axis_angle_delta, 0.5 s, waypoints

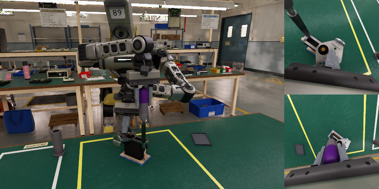R 529 58 1014, 1 1 -100, 17 -98 0, 36. L 454 -13 865, 57 -17 -80, -28 -96 0, 0. Base. Camera 1174 -16 1234, -95 10 -28, 11 99 -1

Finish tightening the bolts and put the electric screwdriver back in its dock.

right position: 0.1 0.0 -0.5; rotation: -0.73 0.67 0.13 0.2; gripper: 2.6
left position: 0.0 0.2 -0.9; rotation: 0.51 0.83 0.23 1.2
base: 0.0 0.0 0.0
